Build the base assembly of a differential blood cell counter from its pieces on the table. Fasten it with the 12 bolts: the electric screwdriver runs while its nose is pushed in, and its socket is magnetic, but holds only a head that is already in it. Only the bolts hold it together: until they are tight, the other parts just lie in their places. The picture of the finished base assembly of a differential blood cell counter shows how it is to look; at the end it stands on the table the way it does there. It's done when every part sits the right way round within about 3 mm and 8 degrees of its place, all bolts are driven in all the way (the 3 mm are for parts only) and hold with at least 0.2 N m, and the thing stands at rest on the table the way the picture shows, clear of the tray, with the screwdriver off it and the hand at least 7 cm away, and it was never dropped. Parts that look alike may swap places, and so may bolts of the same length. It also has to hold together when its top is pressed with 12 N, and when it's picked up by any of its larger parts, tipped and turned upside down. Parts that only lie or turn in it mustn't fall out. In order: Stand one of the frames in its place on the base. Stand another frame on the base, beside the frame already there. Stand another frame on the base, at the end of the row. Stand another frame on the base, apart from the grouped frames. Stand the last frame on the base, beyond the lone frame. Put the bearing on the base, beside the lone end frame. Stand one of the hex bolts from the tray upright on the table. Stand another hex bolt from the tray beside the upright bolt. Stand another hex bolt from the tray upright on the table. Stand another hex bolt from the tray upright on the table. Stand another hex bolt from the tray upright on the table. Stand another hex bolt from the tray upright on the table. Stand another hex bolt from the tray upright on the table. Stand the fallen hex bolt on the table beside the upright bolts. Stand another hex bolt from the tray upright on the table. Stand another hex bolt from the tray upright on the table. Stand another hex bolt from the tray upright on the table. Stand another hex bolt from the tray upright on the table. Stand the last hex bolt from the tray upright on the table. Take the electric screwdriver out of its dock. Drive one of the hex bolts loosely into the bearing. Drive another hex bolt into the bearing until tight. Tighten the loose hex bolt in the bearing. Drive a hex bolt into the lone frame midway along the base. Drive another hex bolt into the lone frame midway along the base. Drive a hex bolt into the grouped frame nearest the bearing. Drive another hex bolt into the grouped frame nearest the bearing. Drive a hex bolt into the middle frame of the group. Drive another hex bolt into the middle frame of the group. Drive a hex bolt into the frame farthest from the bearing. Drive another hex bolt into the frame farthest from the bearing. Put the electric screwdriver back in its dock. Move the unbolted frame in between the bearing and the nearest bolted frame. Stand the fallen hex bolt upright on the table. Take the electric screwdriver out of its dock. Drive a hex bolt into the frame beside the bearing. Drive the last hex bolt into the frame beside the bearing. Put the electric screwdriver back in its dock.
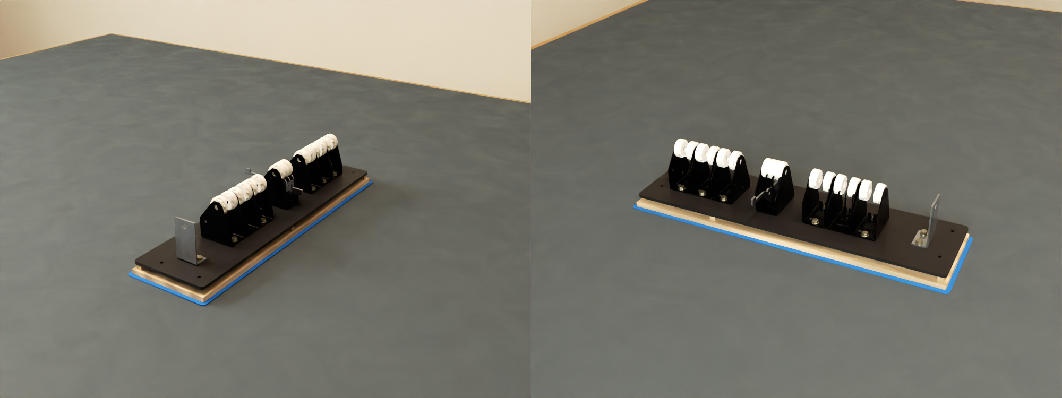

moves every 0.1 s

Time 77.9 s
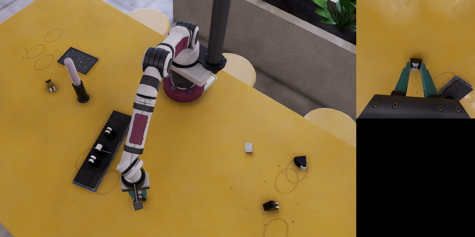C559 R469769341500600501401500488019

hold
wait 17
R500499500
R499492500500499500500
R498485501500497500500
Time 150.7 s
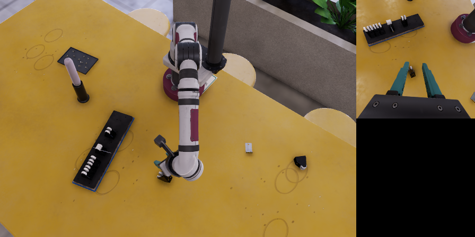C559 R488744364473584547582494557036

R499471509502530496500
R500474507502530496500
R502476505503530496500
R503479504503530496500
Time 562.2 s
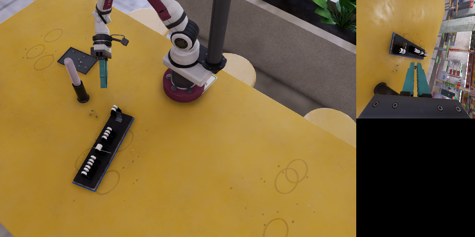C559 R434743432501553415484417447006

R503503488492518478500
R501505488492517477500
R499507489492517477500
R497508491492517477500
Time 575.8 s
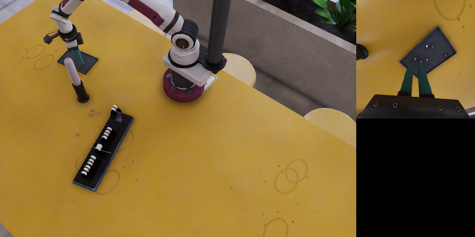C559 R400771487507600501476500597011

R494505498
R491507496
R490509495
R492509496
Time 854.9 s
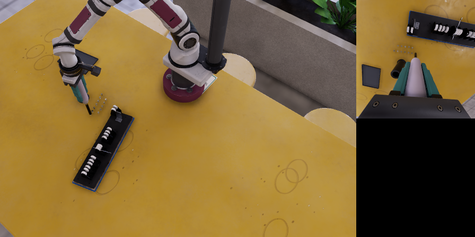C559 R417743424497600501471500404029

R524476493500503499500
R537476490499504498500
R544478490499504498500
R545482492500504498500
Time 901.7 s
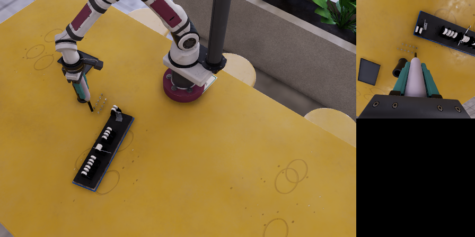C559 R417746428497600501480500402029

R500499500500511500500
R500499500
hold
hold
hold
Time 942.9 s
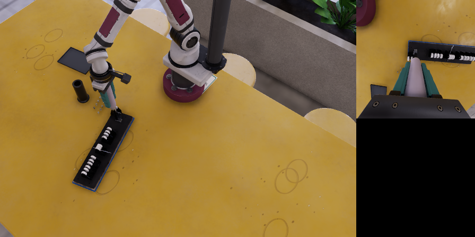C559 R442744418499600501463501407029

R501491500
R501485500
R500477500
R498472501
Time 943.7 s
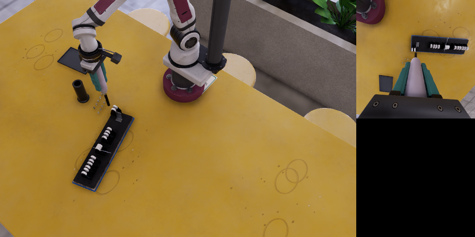C559 R435726425499600500460499408029

R470499541501504501500
R472510543501504501500
R477521542502504501500
R481528540502504501500
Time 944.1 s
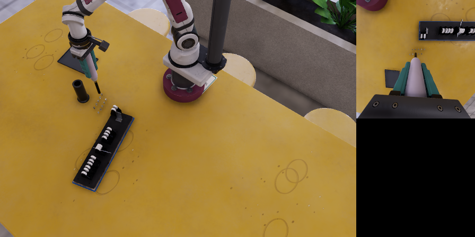C559 R424732441499600500455500411029

R487530532502503501500
R492528523
R496521513501501501500
R499513506
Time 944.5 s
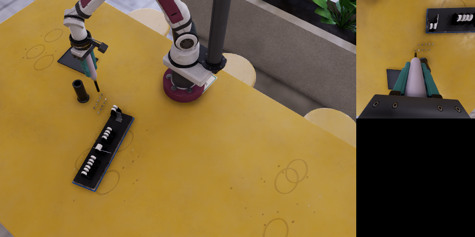C559 R421742449498600501453500412029

hold
R500501500
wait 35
R499499500
hold
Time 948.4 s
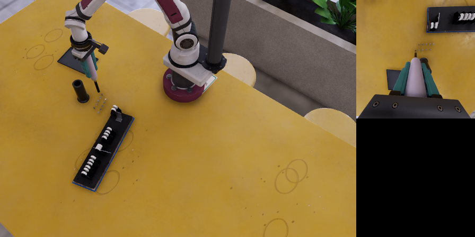C559 R421743449498600501453500412029

R499499501
hold
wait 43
R501500499
R504502498
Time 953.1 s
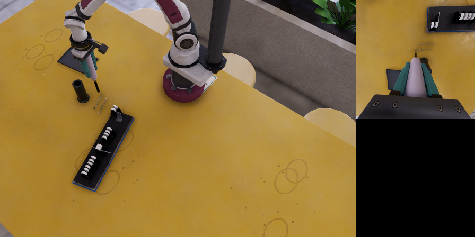C559 R421743450498600501453500412029

R508505496
R508505496
hold
hold
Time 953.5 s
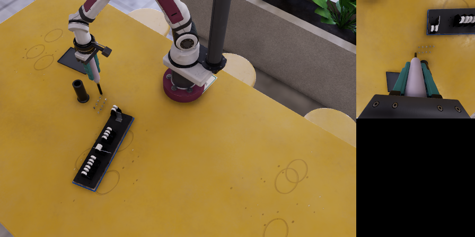C559 R424745448498600502453500412029

hold
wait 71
R500501500
R500502500
hold
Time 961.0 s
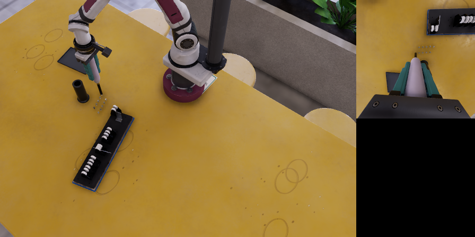C559 R424746448498600501453500412029

hold
hold
hold
hold
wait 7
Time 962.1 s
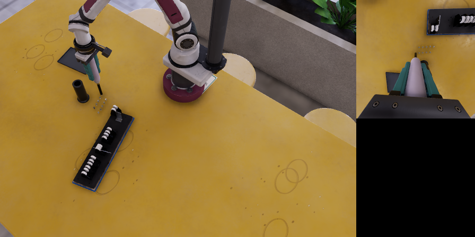C559 R424746448498600501453500412029

hold
hold
hold
hold
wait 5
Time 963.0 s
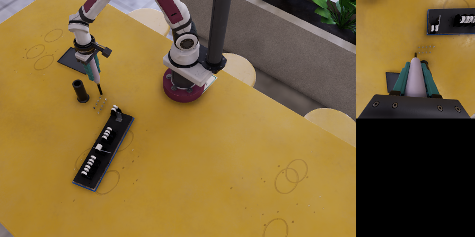C559 R424746448498600501453500412029

hold
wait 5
R500500500
hold
R500499500
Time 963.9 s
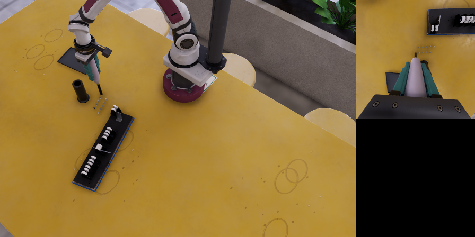C559 R424746448498600501453500412029

R500496501
R500492500
R499486495
R498482487500499500500
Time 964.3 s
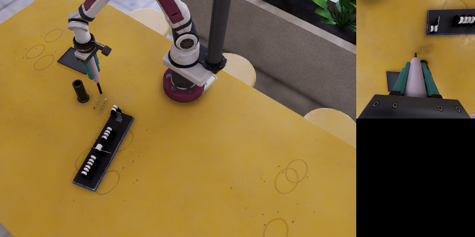C559 R424743448498600502453500412029

R497480474500498500500
R497480462499497499500
R498481452499497499500
R500483448499497500500
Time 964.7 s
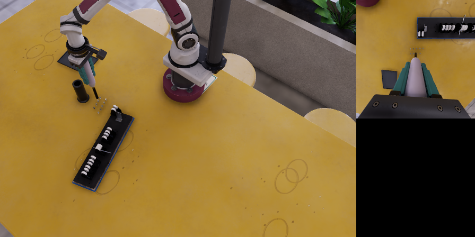C559 R422735434498600502456501410029

R504487447499497500500
R508490448498497499500
R512492448498497499500
R515494448499497499500
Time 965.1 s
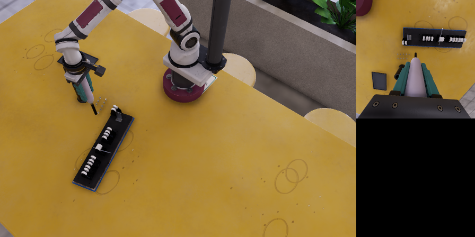C559 R425730413499600502460501408029

R515499452499497499500
R514505459
R509514473
R505521486499499500500
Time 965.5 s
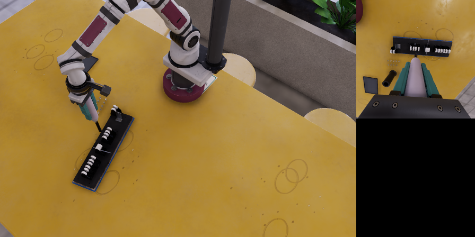C559 R431732397499600502462501407029

R502523496
R500519500
R499512501
R499506501
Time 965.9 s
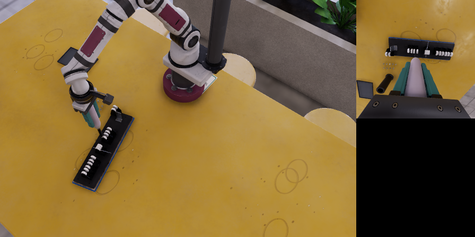C559 R431740396500600501463501407029

hold
hold
hold
hold
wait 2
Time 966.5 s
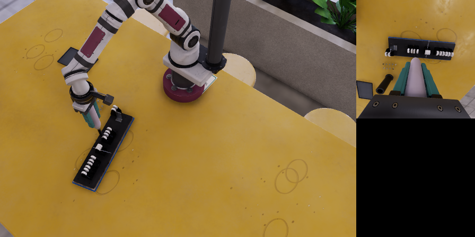C559 R431741396499600501463501407029

hold
hold
hold
hold
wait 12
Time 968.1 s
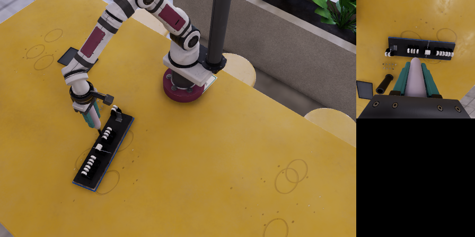C559 R431741396500600501463501407029

hold
hold
hold
hold
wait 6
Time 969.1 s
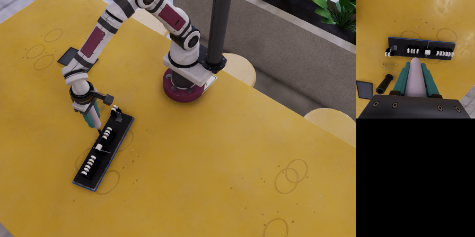C559 R431741396499600501463501407029

hold
hold
hold
hold
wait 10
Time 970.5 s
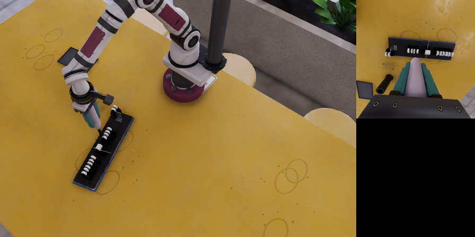C559 R431741396500600501463501407029

hold
hold
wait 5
R502500499
R504500499
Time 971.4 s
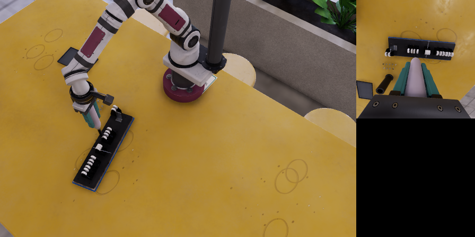C559 R431741396500600501463501407029

hold
hold
hold
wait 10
R500501500
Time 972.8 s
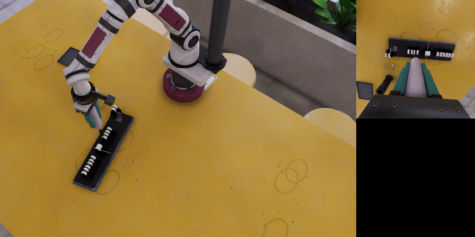C559 R432741396499600501463501407029

R500504500
R500504500
hold
hold
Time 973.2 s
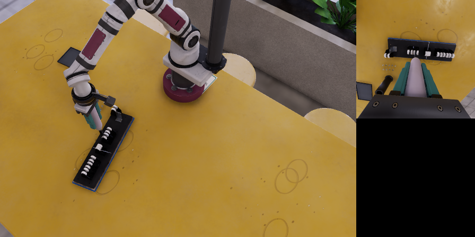C559 R432743396499600501463501407029

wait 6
R500501500
R500502500
hold
R500502500
hold
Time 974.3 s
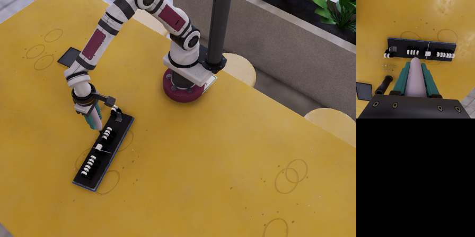C559 R432743396499600501463501407029

R500503500
hold
hold
hold
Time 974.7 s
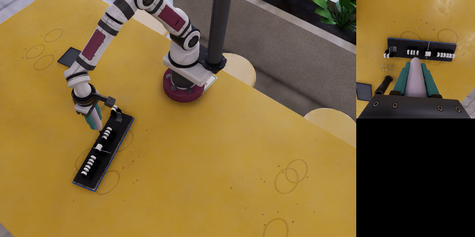C559 R432744396500600501463501407029

R500503500
hold
hold
hold
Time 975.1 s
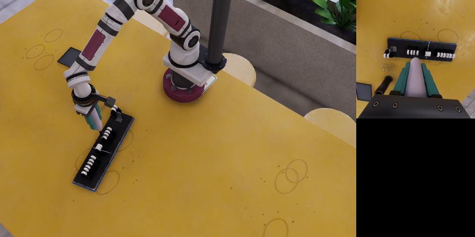C559 R432744396500600501463501407029

R500503501
hold
R500503500
hold
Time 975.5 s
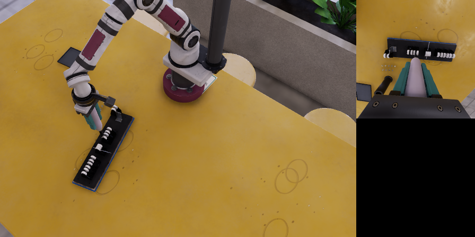C559 R432744396500600501463501407029

hold
hold
R500503500
hold
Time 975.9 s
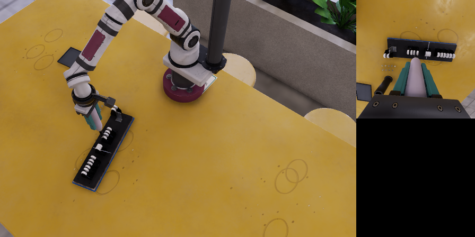C559 R432744396500600501463501407029

hold
R500503500
hold
hold
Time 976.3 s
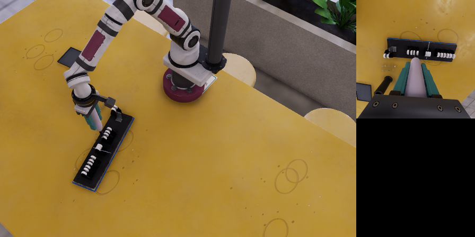C559 R432744396500600501463501407029

R500503501
hold
R500503500
R500504500
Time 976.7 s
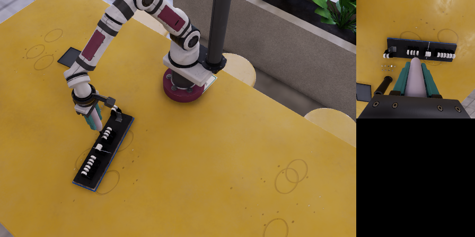C559 R432744396500600501463501407029

hold
hold
hold
hold
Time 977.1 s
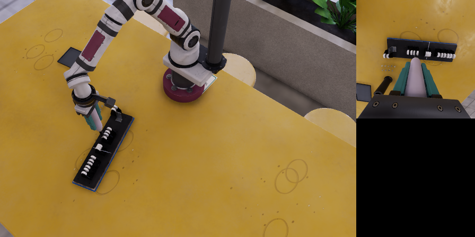C559 R432745396500600501463501407029

hold
hold
hold
hold
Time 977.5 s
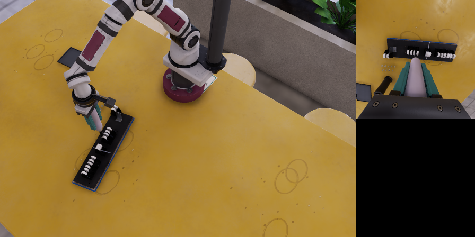C559 R432745396500600501463501407029

R500504500
hold
R500503500
hold
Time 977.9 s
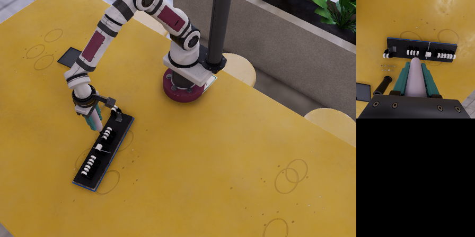C559 R432745396500600501464501407029

hold
hold
hold
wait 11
R500501500
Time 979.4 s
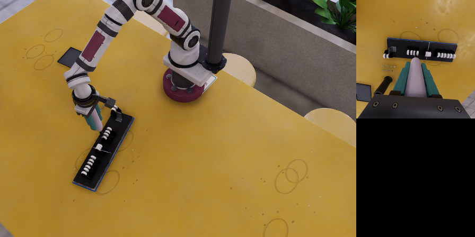C559 R432745396500600501463501407029

R500498501
R500494501
R499490501
R499482500
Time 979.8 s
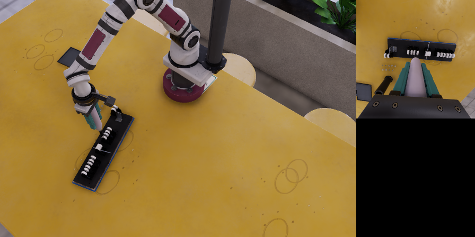C559 R432743396500600501463501407029

R499473500
R497469505
R493472513
R489480524
